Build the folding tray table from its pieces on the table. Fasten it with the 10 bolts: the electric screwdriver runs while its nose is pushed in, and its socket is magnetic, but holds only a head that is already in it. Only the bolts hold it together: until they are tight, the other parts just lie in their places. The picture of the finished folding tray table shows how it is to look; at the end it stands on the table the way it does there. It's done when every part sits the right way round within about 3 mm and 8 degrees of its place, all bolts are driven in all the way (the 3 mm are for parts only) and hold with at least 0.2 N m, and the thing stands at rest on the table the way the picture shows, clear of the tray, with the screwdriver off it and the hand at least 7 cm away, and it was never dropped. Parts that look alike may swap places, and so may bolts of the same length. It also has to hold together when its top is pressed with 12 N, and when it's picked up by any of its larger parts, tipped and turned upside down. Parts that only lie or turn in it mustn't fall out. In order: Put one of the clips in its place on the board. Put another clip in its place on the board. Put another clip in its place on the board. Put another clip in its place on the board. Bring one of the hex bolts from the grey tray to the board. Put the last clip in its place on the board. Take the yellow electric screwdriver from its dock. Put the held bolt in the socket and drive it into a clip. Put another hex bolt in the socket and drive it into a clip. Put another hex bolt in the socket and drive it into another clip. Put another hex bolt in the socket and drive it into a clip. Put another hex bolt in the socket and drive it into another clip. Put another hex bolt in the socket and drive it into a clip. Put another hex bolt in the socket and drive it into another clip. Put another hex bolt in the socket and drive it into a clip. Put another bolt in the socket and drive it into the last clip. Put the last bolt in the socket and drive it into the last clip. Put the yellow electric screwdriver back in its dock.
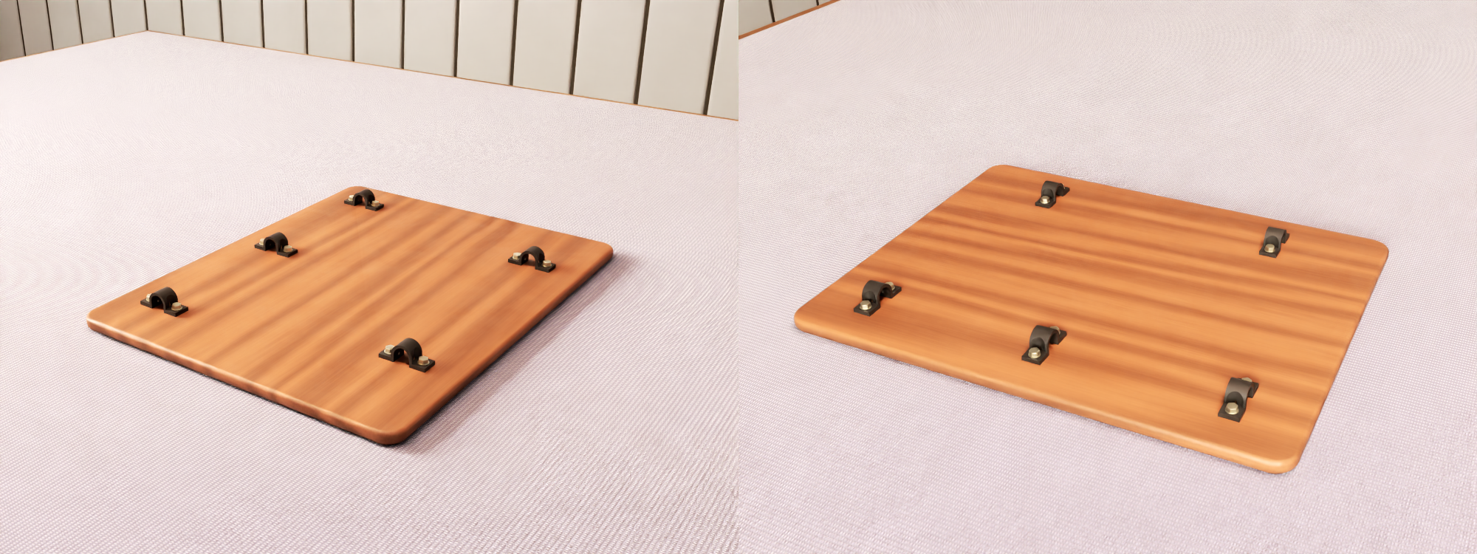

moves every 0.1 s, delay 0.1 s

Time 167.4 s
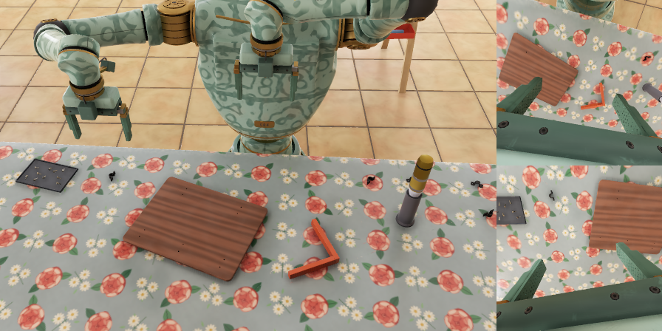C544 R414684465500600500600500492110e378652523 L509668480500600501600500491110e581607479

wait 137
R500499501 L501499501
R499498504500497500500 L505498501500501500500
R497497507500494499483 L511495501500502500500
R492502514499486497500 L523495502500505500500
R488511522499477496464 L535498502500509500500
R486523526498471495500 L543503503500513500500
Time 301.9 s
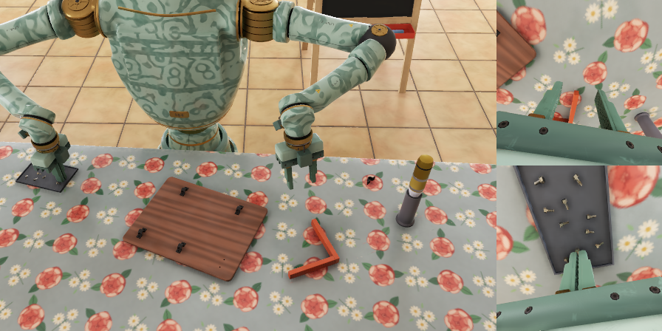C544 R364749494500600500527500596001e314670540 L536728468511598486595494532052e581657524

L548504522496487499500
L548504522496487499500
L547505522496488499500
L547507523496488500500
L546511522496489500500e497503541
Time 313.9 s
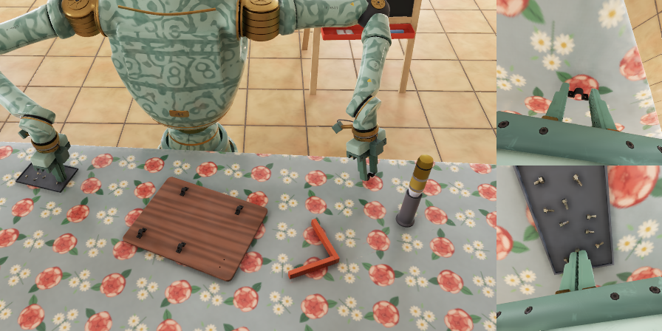C544 R364749494500600500527500596001e314669540 L583743489518596480578498562032e585659565

L468478477505525487500
L464482473506528485500
L462486472507530484500
L460489471508530484500
L459490471509530484500
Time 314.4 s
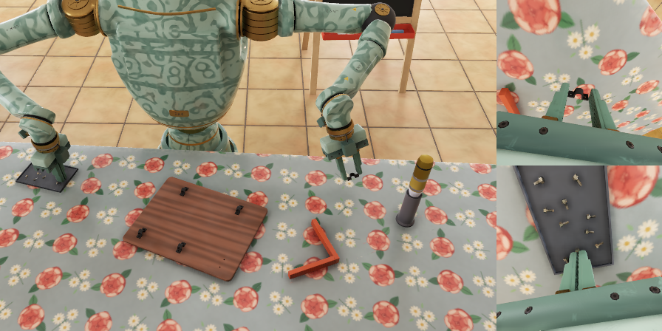C544 R364749494500600500527500596001e314669540 L566732477531592477594474521032e586658547

L458492472511529483500
L458493472511529483500e478498434
L459494471512528483500
L460494470513527483500
L458495470514527483500
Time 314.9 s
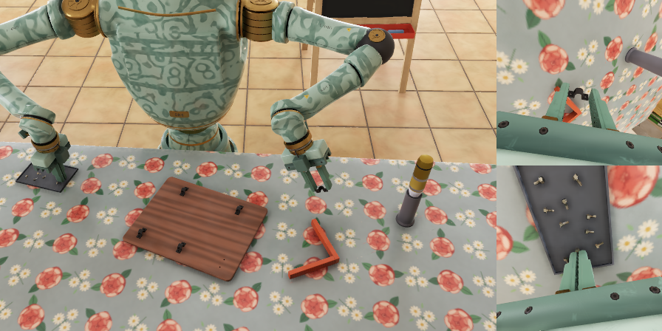C544 R364749494500600500527500596001e314670540 L544728461545585473577448464032e577658514

L458496471514527483500
L458497472515526482500
L458499472516526482500
L458500471517525482500
L459501471517524482500
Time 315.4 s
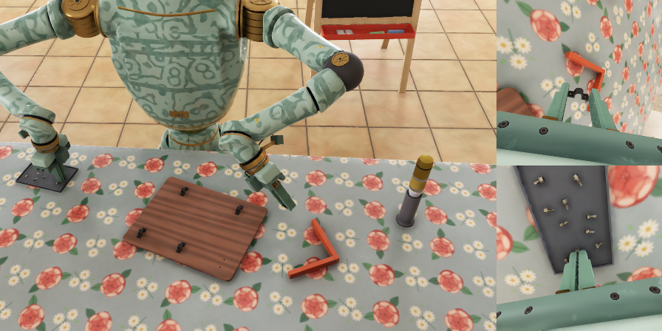C544 R364749494500600500527500596001e314670540 L524726447557577471535445424032e551656486

L459502471518524482500
L459503471519523482500
L458504471519522482500
L460508473518520483500
L462512474516516486500
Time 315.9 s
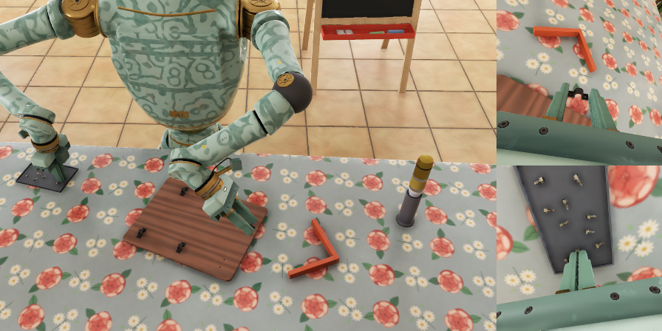C544 R364749494500600500527500596001e314670540 L499728430569565468477477405032e521662475

L468517478511512490500
L477521484506507495500
L486521490502503498500
L494516495
L499510498
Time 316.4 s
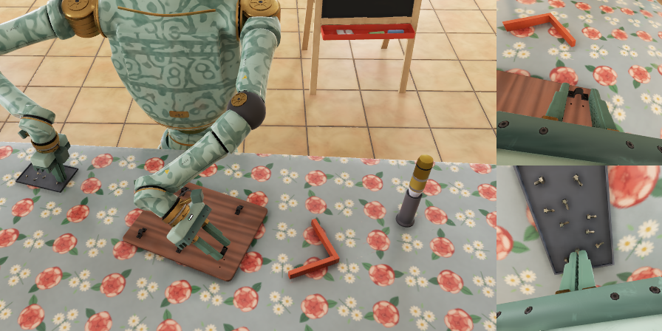C544 R364749494500600500527500596001e314670540 L483737420574559468459502409032e497675477

hold
hold
hold
L501500500499501500500
hold
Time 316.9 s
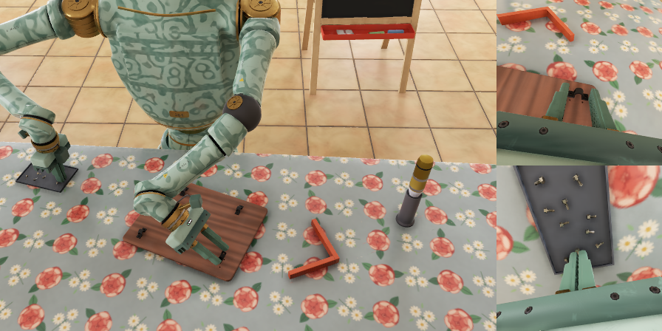C544 R364749494500600500527500596001e314670540 L483739419574559467458501409032e495677477

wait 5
L500499501
hold
hold
hold
hold
L500501500
L500506500
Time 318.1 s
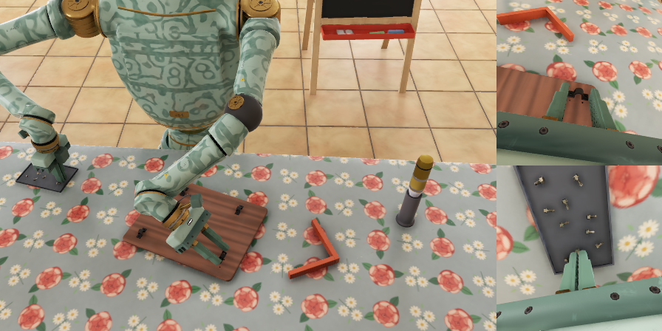C544 R364749494500600500527500596001e314670540 L483739419573558466458500409032e496677477

L500510500
L499511500
L499509500
L500506500
L500503501
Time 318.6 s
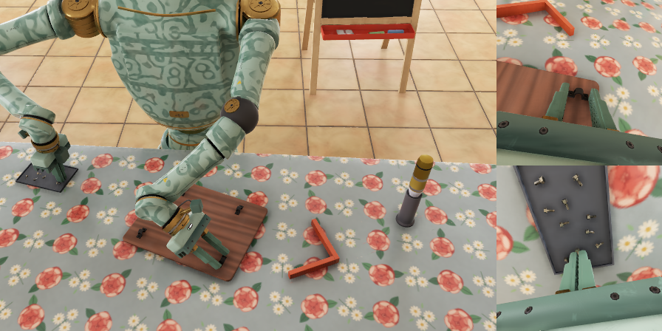C544 R364749494500600500527500596001e314670540 L483744419574558466458500409032e494680479

L500502501
L499502501
L499503500
hold
L500502501
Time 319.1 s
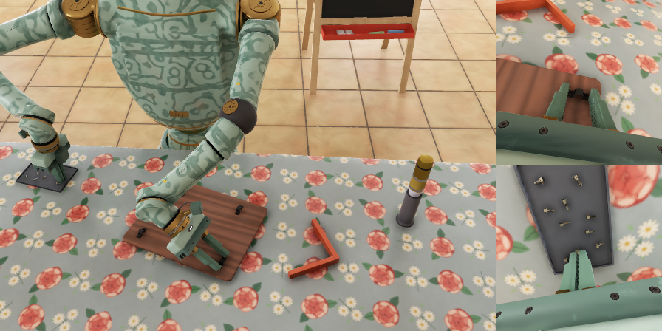C544 R364749494500600500527500596001e314670540 L483745419574558466458500409032e493681479

hold
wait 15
L500501500
hold
L500500500
L501499500
